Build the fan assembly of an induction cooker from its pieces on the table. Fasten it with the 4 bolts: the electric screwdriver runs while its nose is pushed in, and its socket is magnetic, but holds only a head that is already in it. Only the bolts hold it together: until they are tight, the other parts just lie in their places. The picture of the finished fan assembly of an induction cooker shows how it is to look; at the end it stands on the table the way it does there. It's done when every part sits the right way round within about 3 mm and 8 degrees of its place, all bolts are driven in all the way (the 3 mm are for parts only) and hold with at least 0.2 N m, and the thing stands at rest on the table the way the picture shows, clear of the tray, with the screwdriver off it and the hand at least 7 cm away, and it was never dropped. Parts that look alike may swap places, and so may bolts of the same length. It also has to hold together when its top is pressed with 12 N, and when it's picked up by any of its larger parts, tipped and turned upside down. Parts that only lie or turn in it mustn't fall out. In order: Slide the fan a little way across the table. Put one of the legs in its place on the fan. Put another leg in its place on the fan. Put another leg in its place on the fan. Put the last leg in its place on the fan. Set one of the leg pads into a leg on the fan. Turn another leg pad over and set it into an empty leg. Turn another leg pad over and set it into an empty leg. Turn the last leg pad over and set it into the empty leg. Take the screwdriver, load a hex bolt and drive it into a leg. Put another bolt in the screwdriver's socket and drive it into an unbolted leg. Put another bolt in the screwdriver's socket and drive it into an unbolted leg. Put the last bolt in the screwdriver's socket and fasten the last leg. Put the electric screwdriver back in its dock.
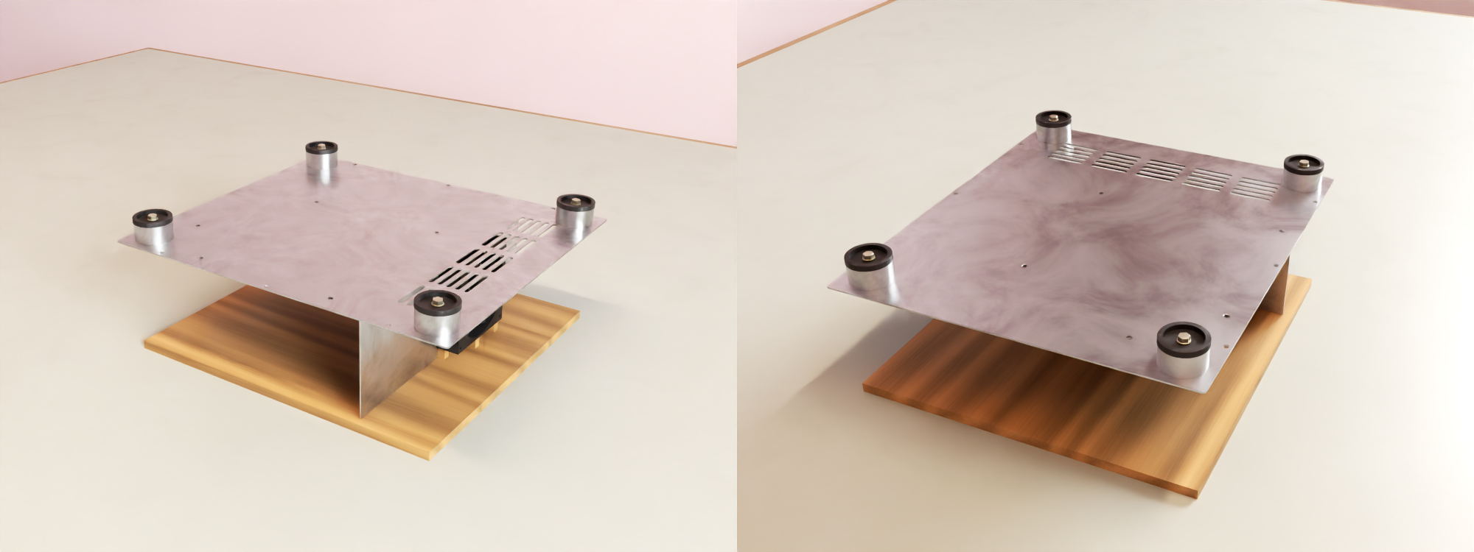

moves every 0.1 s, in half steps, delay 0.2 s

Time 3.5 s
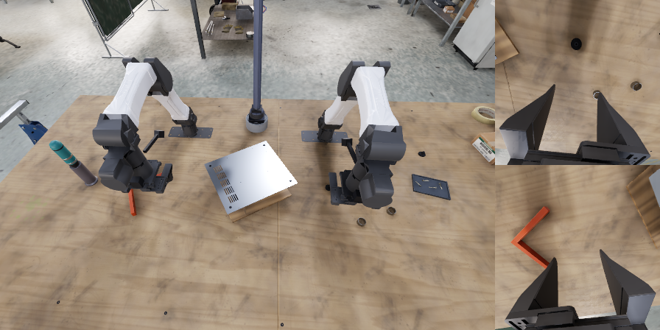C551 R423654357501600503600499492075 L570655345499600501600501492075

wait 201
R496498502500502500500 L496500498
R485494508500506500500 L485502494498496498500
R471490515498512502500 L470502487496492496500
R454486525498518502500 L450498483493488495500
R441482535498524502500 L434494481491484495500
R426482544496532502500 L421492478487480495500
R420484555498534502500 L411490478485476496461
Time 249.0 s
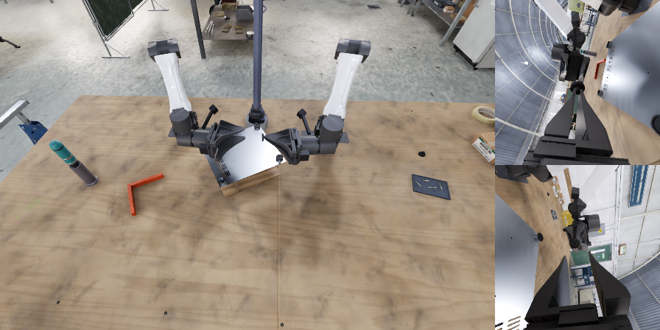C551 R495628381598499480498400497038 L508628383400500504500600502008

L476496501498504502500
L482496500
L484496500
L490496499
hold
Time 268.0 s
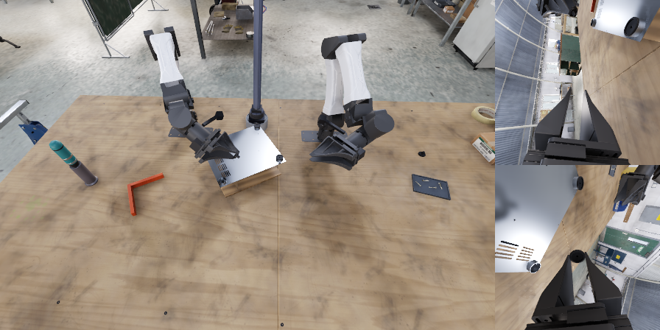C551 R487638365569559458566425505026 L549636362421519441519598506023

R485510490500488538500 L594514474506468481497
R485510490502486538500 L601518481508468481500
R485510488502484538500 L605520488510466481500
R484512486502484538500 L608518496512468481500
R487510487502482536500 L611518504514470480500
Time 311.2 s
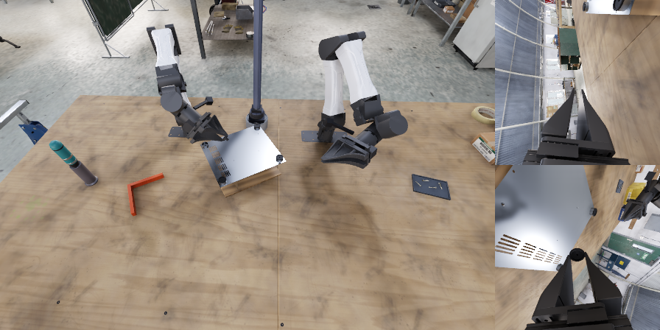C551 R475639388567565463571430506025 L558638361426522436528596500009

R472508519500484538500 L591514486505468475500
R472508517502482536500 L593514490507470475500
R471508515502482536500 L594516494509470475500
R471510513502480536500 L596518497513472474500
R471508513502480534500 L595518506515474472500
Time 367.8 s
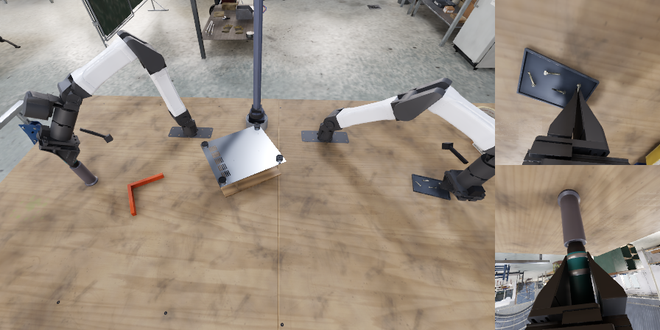C551 R340649374445574462558502418033 L669679361504600498600496496002

R486404485 L477452490494496505500
R482386484489500513500 L453448491493492509500
R480370482489500513500 L430446490491486513500
R482368482 L409450492490482517500
R486382485 L397460495492482521500
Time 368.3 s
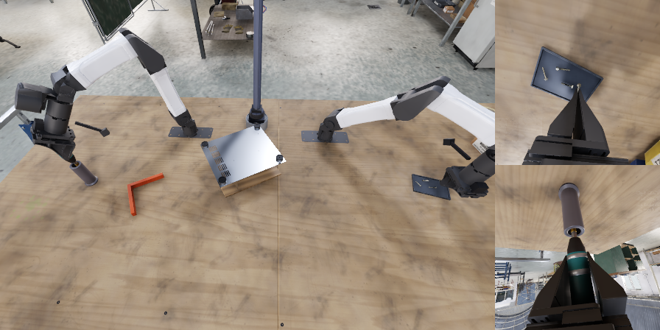C551 R340638374445575463558502418033 L663672361498600497600502500002

R494400487491498509500 L389470498496480523500
R500408486493496509500 L385478497499480524500
R511414487491492511500 L385480497501480526500
R525418487487486513500 L387476496501480526500
R540426483483478514500 L389476496503478526500
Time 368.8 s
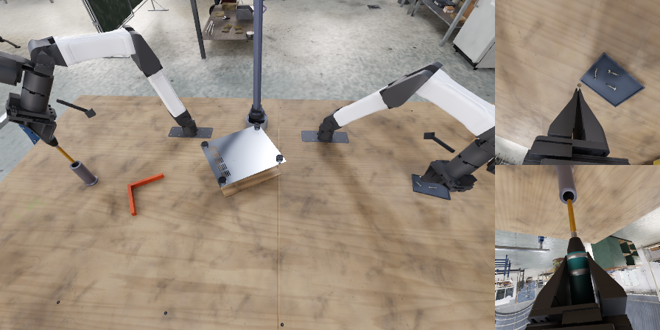C551 R341618373445574462558502419033 L639665360481598492597520516002

R556428480480470516500 L387478500505480528500
R570430480478466521500 L386480504509480527500
R578438481478464521500 L386478506511480527500
R582446477476462519500 L386476502515480527500
R581454471476460519500 L385474499515480527500
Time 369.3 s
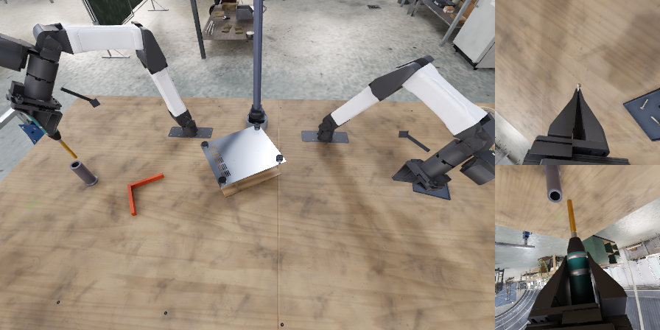C551 R354611371452570447573499432033 L613661359461592492586539533002

R583462469478460519500 L385476497517482526500
R585466467478460517500 L385476497519482524500
R585464465476462517500 L387476498521482524500
R582460463474462517500 L392474502523482524500
R583458465474460517500 L394478504524484521500
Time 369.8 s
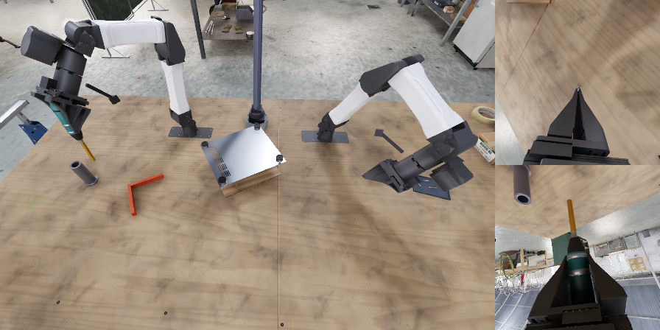C551 R375610367469563429591498458033 L586657358444583498570549552002

R583460467471460515500 L392480504526484521500
R585462469471460513500 L394480506528486521500
R587462472471460513500 L398480507530486519500
R590460474471460513500 L400480507532488517500
R590456476471460513500 L402480509534488516500
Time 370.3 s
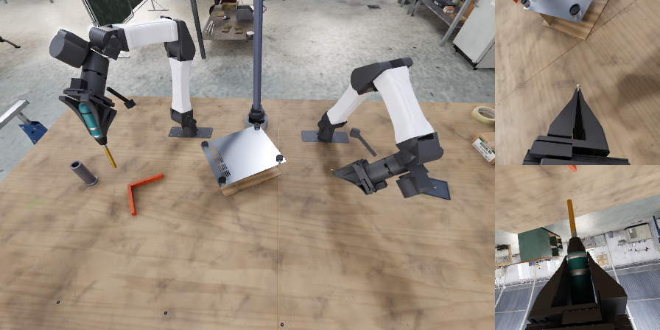C551 R396610362490554416599498487033 L560653359430571508553545572002

R592456478471460511500 L404480508534490514500
R592456480469460509500 L411484512534492512500
R595458486469460509500 L419484513531494511500
R597458489469460507500 L425484514529494509500
R600456493469460507500 L435480515523494508500
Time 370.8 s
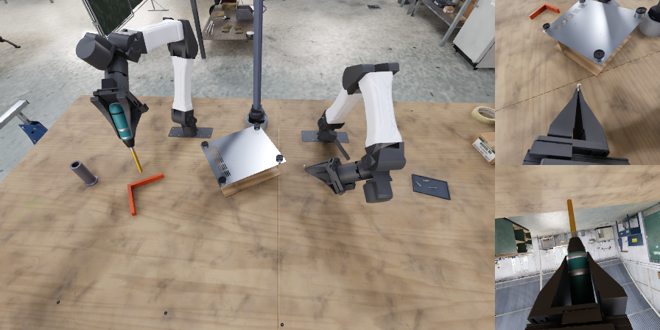C551 R418609359515545412598502517033 L538648361421559519543529586002

R600454495468460505500 L447478516519496508500
R602452497466460504500 L458476517515498506500
R603452501466460502500 L465478514511500505500
R601452507466460502500 L473480513506500503500
R600450513466460500500 L481482508504498504500
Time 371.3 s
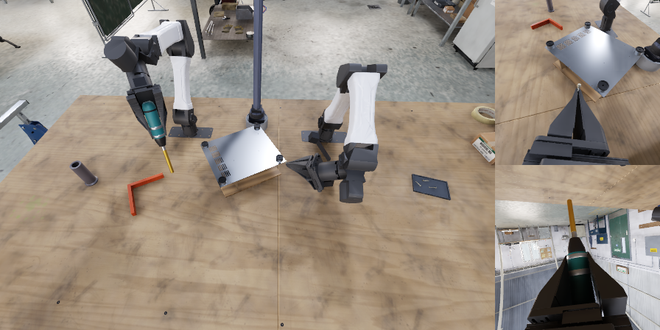C551 R441608360540536416589506545033 L525645365418551527539514591002

R598452517468462498500 L487486506
R599456521467462496500 L490488505
R597458520467460496500
R595458518467460494500
R593454518467462494500 L498494502
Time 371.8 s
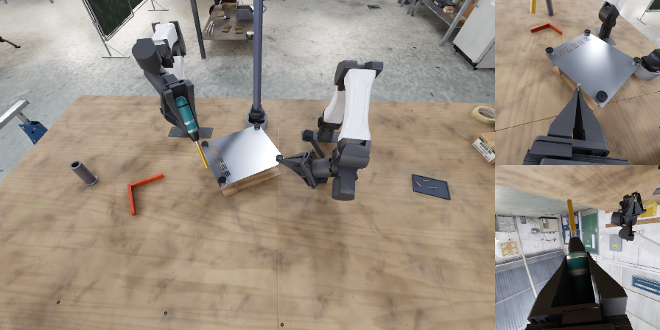C551 R464608365564528429572512569033 L522642366418549528538512592002

R595454520467462492500
R593456522469462491500 L498496502
R587456523471464489500 L498496502500500502500
R581456523471468489500 L498496502
R573460522470470487500
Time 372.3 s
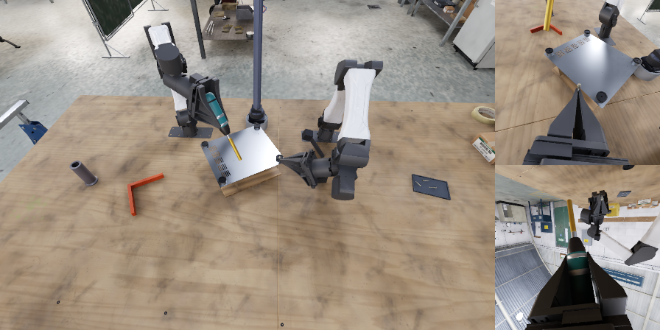C551 R484608371583520448549519585033 L522643366418550528538512592002

R564462519472472487500
R556466516474476487500 L500498500
R547466511477482488500 L500498500
R541466508479486488500
R532464500479490488500
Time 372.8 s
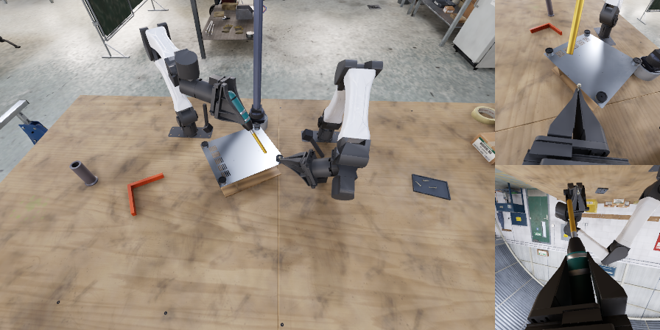C551 R499609377593513465531525592033 L522643366418550528538512592002

R524464497
R518462496 L498498500
R516462496
hold
hold
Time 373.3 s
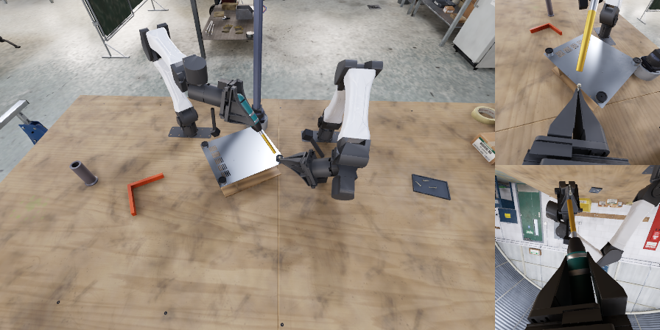C551 R504612377594513469527526593033 L522643366418549528538512592002

hold
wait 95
L496496502500500500500
R506448495 L492488505
R506446495 L490484505498500500500
R506446495 L491480507496502500500
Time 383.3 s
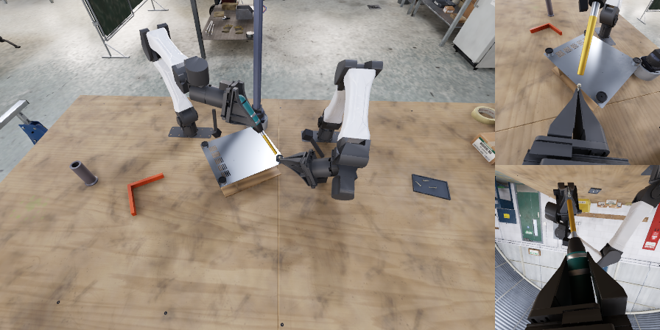C551 R504612377594513469527526593033 L522642366418550528538511592002

L491480507
R506444497 L492482505
R504448498483500488500 L494482503
R502454496485500490500 L496482500496500502500
R502462496487500491500 L494480503498500504500
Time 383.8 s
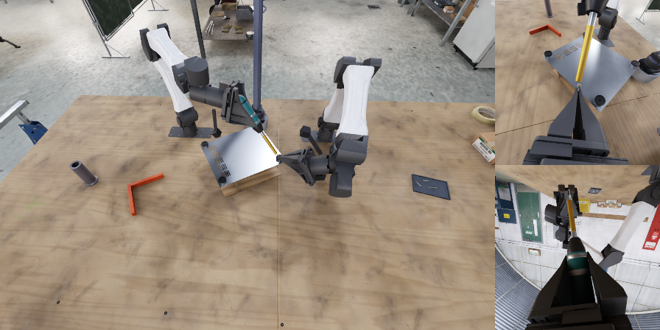C551 R504612377594513469527526593033 L520640367418550529539512591002

R504468498489500493500 L494480505501500506500
R504472498491500493500 L493480507501500508500
R504474496 L493480509
R504474496
L491482507503500508500
L488482503
L486482500503500510500
L486480500
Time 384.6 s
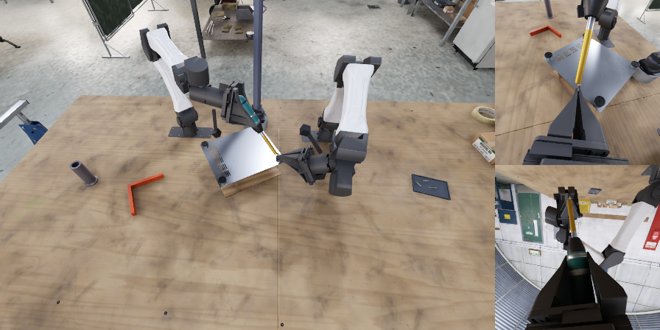C551 R504613377594513469527525593033 L520640367418550528539512591002

L486480502
L489480505
L491480509
L491480511
L489482509
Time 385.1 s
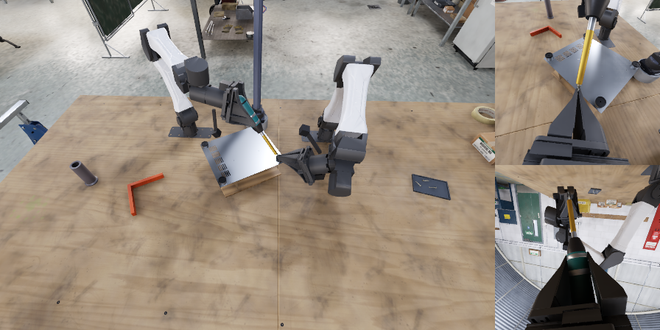C551 R504613377594513469527525593033 L520640367418549528539513591002

L489482505
L488484501
L488484499
L488484501
L489484505502500504500
L491484507498500500500
R504472496 L493480507493498493500
